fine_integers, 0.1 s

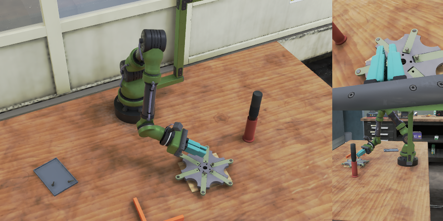R 388 92 86, 54 75 -38, 80 -60 -4, 8. Camera 1294 -541 1290, -65 35 -68, 45 89 3
38841,9155,8614,-20178,-9822,-13300,817

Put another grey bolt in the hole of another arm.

39213,10578,7267,-19750,-10020,-13889,30
